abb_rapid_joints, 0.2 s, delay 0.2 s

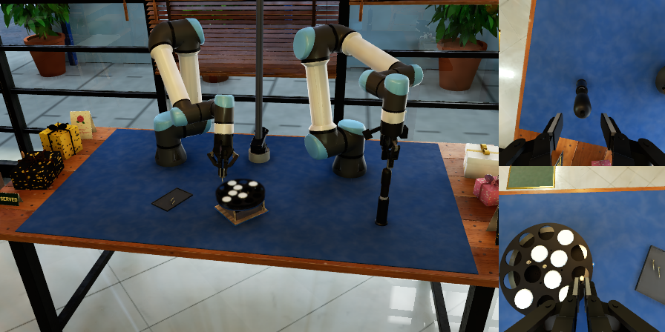R joints 36 0 128 146 103 36, 397 -71 913, 37 0 -93, -2 -100 -1, 6. L joints -37 -14 113 99 90 -112, 449 542 1036, -1 -1 -100, -97 -26 1, 55. Camera 2000 385 1867, -85 -19 -49, -19 98 -4
T_ROB_R: MoveAbsJ [36.3,0.4,127.7,145.8,102.5,35.8], vmax, fine, tool0;
T_ROB_R: g_MoveTo 6.1;
T_ROB_L: MoveAbsJ [-37.0,-14.0,112.6,98.6,90.1,-112.1], vmax, fine, tool0;
T_ROB_L: g_MoveTo 54.8;

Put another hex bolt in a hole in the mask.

T_ROB_R: MoveAbsJ [44.6,9.2,128.9,164.1,113.5,39.2], vmax, fine, tool0;
T_ROB_R: g_MoveTo 0.0;
T_ROB_L: MoveAbsJ [-37.1,-14.0,112.6,98.6,90.0,-112.2], vmax, fine, tool0;
